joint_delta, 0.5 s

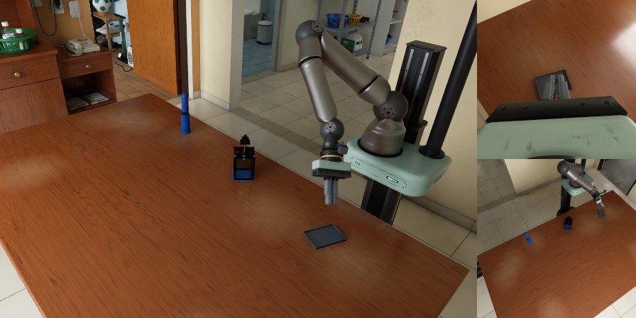R joints 70 54 71 145 44 -18 55, 442 63 131, 49 47 -74, 80 -57 17, 6. Torso joints 516. Base. Camera 1306 523 848, -60 -60 -53, -73 69 4

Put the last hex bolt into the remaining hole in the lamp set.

R500173440438596821381494 T499 B500500500
